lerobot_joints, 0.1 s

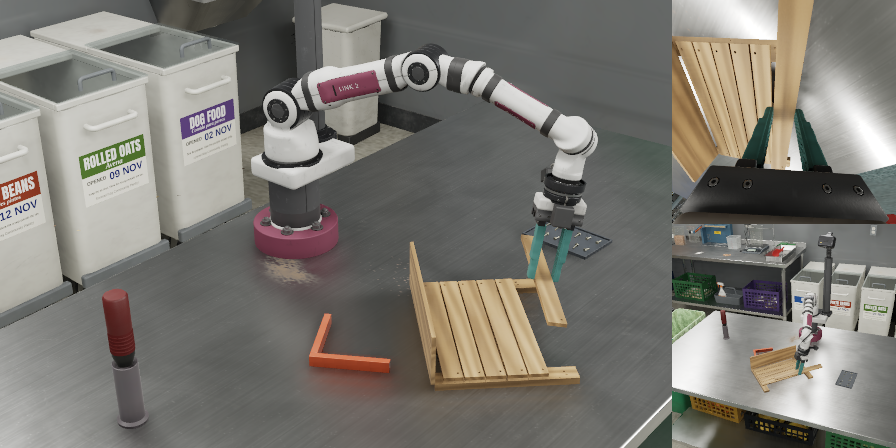R joints -14 63 51 -37 85 41, 523 82 77, -5 -21 -98, 74 65 -17, 30. Camera 1293 -1259 952, -61 65 -45, 74 67 -3
{"j1.pos": -14.0, "j2.pos": 63.0, "j3.pos": 50.6, "j4.pos": -36.6, "j5.pos": 85.4, "j6.pos": 41.2, "grip.pos": 38}

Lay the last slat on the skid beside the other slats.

{"j1.pos": -9.9, "j2.pos": 70.2, "j3.pos": 37.2, "j4.pos": -40.5, "j5.pos": 92.2, "j6.pos": 31.1, "grip.pos": 32}
